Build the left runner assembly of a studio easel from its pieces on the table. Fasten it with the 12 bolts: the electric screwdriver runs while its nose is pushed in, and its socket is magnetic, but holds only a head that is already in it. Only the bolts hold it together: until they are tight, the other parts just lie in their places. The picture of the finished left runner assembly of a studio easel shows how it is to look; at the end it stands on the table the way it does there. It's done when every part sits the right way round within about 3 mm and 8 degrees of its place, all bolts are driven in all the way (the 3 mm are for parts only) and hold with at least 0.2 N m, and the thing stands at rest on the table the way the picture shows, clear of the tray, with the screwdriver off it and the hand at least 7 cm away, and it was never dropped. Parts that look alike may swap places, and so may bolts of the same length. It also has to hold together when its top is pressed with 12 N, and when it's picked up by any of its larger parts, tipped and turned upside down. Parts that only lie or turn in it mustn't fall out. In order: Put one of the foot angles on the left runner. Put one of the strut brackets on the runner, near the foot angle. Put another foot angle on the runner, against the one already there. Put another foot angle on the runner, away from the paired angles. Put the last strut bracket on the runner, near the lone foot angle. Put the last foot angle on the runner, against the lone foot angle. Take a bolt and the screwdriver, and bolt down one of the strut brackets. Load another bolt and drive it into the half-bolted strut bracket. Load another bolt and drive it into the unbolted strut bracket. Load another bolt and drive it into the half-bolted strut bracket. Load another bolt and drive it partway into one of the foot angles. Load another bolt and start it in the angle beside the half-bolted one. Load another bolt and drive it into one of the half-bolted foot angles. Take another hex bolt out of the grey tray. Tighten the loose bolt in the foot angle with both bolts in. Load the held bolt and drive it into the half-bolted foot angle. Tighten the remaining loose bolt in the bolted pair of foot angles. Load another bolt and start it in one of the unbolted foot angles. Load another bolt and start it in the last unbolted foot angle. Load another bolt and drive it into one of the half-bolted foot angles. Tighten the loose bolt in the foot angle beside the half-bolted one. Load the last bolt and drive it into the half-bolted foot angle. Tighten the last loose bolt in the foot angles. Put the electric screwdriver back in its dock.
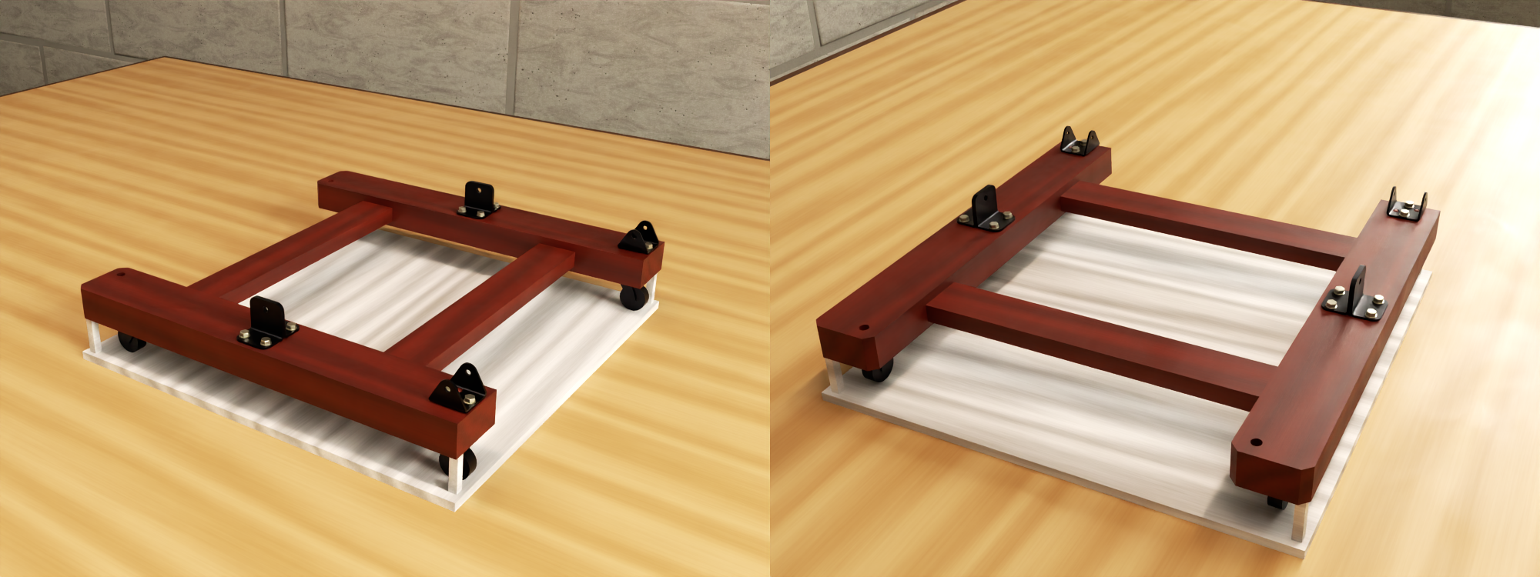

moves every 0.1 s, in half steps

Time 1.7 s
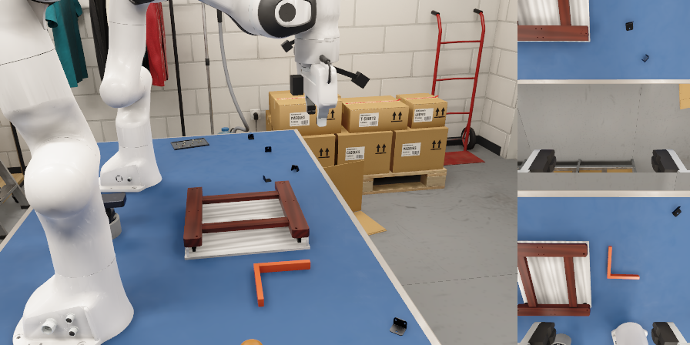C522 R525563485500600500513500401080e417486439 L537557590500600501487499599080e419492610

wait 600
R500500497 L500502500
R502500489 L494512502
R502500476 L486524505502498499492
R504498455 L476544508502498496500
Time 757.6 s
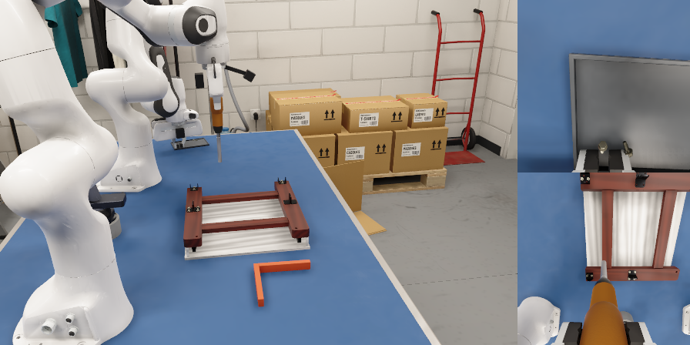C522 R465572555502600498513498401035e405489456 L406650698500600500591500540008e386500660

R523478545
R529472553503500500500e677514471
R539470570
R541488576
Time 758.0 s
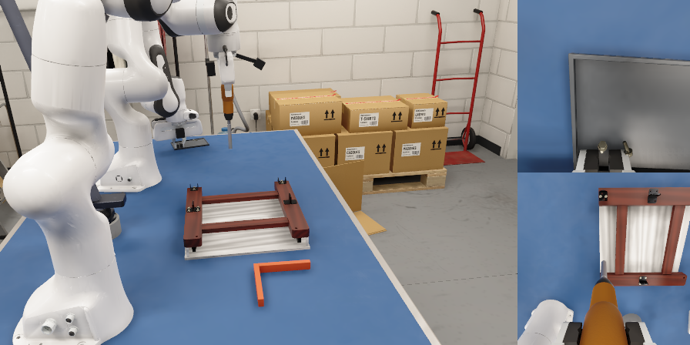C522 R472566566503600500512499401035e437492453 L406650698500600500591500540008e386500660

R537498570
R528506551
R514510529
R503510515
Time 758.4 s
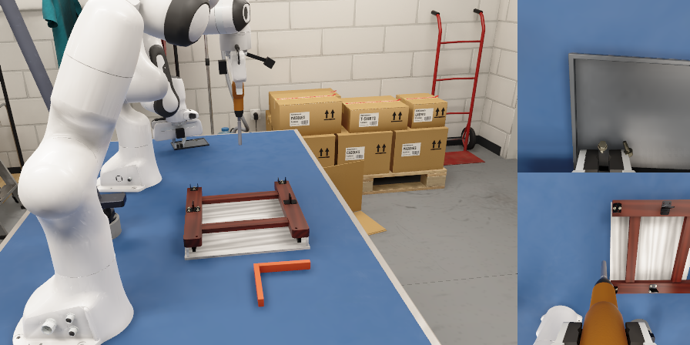C522 R479568578502600500513499401035e450500462 L406650698500600500591500540008e386500660

hold
hold
hold
hold
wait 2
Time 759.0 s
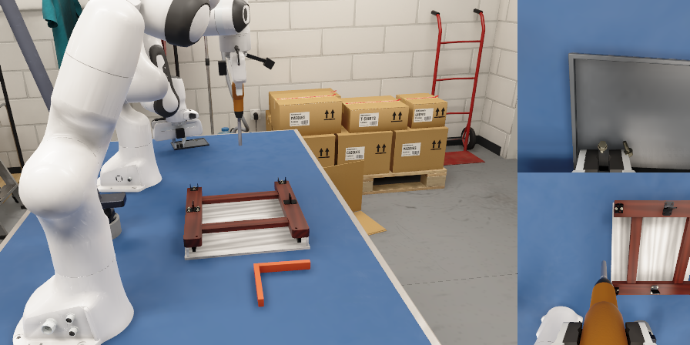C522 R479568578502600500513499401035e450501462 L406650698500600500592500540008e386500660

hold
hold
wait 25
L498502501
L498500501
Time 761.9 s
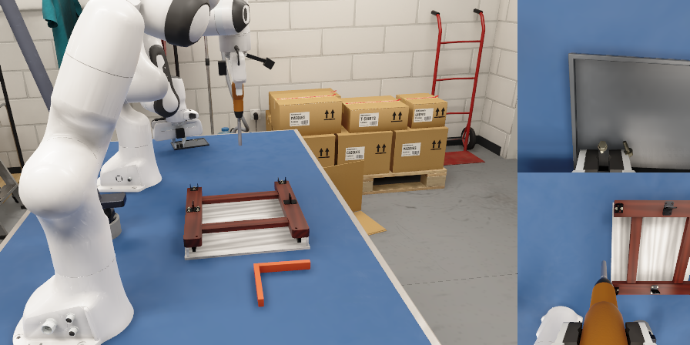C522 R479568578502600500513499401035e450501462 L406650698500600500592500540008e386500660

hold
hold
L500500500500500500492
hold
hold
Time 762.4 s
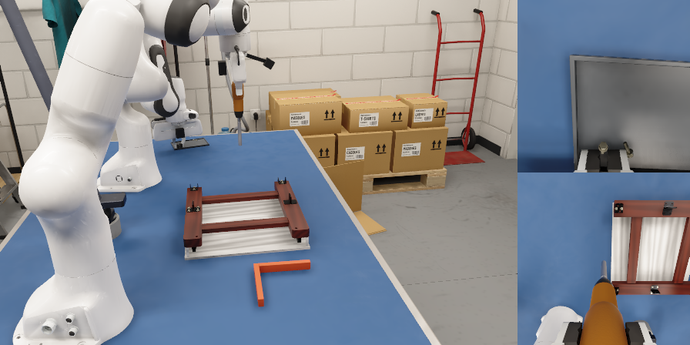C522 R479568578502600500513499401035e450501462 L406650698500600500591500540006e386500660

hold
hold
hold
hold
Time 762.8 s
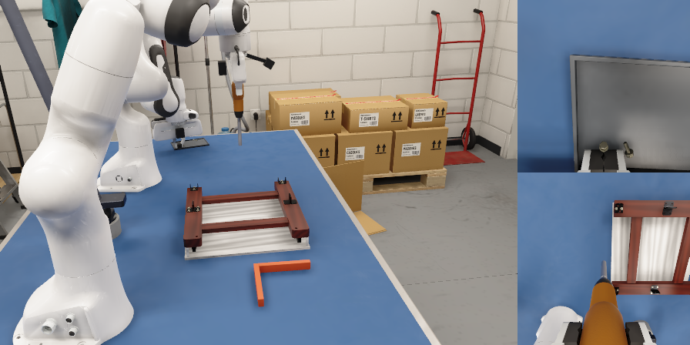C522 R479568578502600500513499401035e450501462 L406650698500600500591500540001e386500660

hold
hold
L503494498
L508484497500498500500
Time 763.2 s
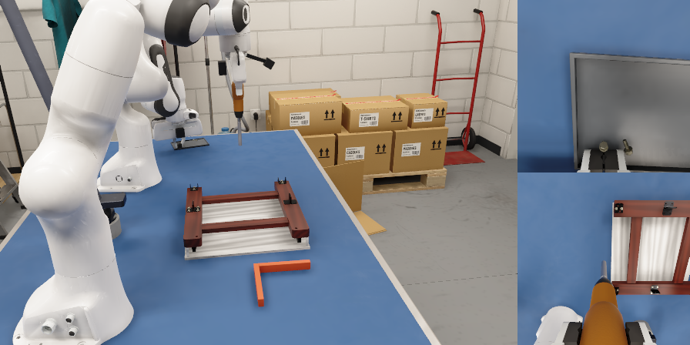C522 R479568578502600500513499401035e450501462 L406649698500600500591500541002e386500659

L522470489494488499500
L535462477490478500500
R500498500502500499500 L554460465483466500500
L570468453477454502500
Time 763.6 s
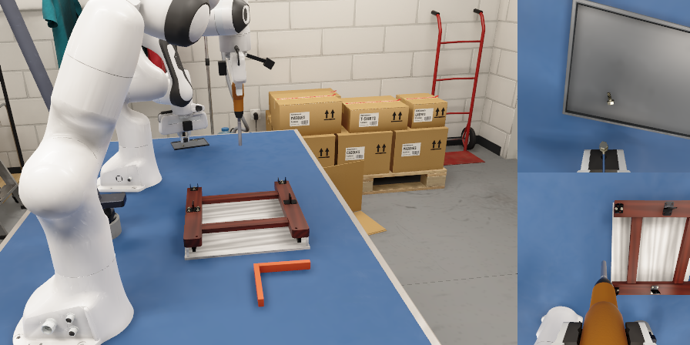C522 R479568578503600500513500401035e450501462 L415642692501600491581505558002e386494650

L581474445474448505500
L588478440472448506500
L589482442473446507500
L589484442473446510500
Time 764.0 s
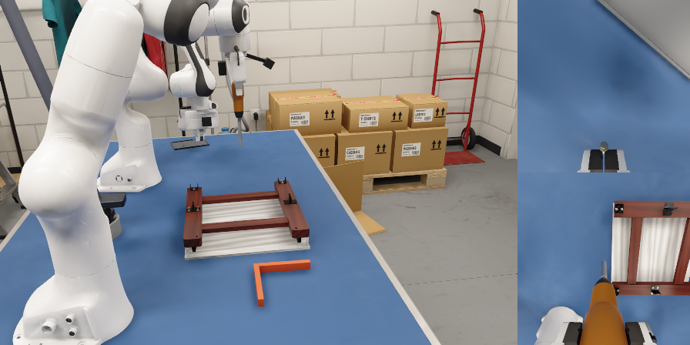C522 R479568578503600500513500401035e450500462 L431638681502597475555520581002e393491643

L590484443471448511500
L591486445469450515500
L590486443469450518500
L586484439470450520500
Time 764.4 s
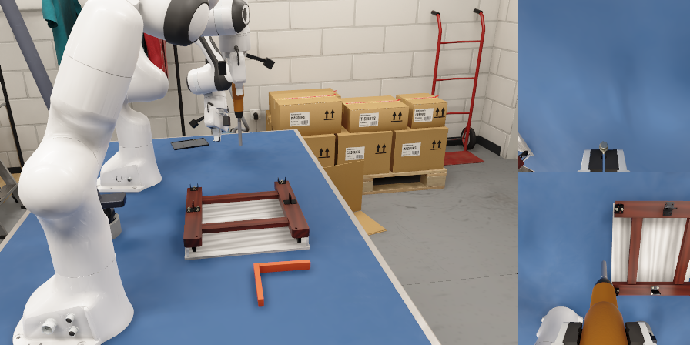C522 R479568578503600500513500401035e450500462 L452634667505589454512545588002e398493645

L577482433471452521500
L565480427471454524500e512508513
L555480420470454527500
L545480412469456528500
